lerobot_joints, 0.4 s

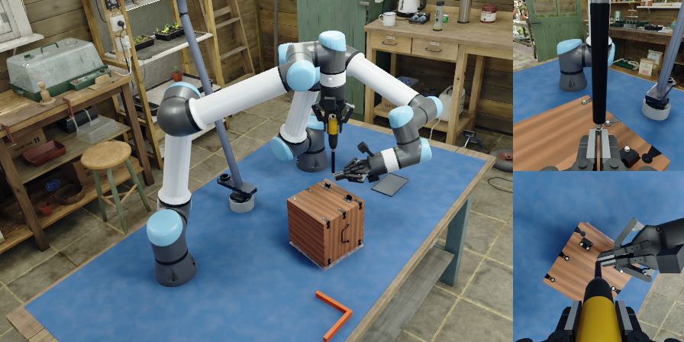R joints 40 14 58 72 90 108, 417 50 460, 0 0 -100, 93 36 0, 29. L joints 7 23 86 42 45 17, 435 65 270, -74 -61 -27, -64 77 0, 2. Camera 1166 -1089 1183, -59 60 -54, 75 65 -10
{"right_j1.pos": 39.6, "right_j2.pos": 14.0, "right_j3.pos": 57.5, "right_j4.pos": 71.5, "right_j5.pos": 90.0, "right_j6.pos": 108.2, "right_grip.pos": 34, "left_j1.pos": 7.4, "left_j2.pos": 23.1, "left_j3.pos": 85.7, "left_j4.pos": 41.6, "left_j5.pos": 45.2, "left_j6.pos": 16.5, "left_grip.pos": 2}

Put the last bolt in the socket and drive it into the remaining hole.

{"right_j1.pos": 39.6, "right_j2.pos": 13.9, "right_j3.pos": 58.3, "right_j4.pos": 72.1, "right_j5.pos": 90.0, "right_j6.pos": 102.7, "right_grip.pos": 23, "left_j1.pos": 7.4, "left_j2.pos": 23.1, "left_j3.pos": 85.7, "left_j4.pos": 41.6, "left_j5.pos": 45.2, "left_j6.pos": 16.5, "left_grip.pos": 0}
